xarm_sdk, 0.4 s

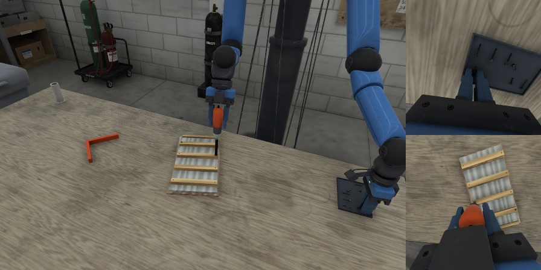R 521 -98 171, 33 7 -94, 25 -97 2, 39. L 542 415 15, 0 0 -100, -98 -18 0, 10. Base. Camera 1239 183 665, -74 -35 -58, -43 90 1
right.set_servo_cartesian([521.4, -98.3, 171.1, 178.8, -19.7, 15.0])
right.set_gripper_position(352)
left.set_servo_cartesian([541.8, 415.3, 15.0, 179.9, 0.1, -79.9])
left.set_gripper_position(94)
base.move(0.0, 0.0, 0.0)

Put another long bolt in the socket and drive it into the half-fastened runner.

right.set_servo_cartesian([521.6, -98.2, 164.6, 179.0, -19.7, 14.7])
right.set_gripper_position(10)
left.set_servo_cartesian([542.9, 415.2, 13.7, 179.9, 0.1, -79.9])
left.set_gripper_position(3)
base.move(0.0, 0.1, 0.0)
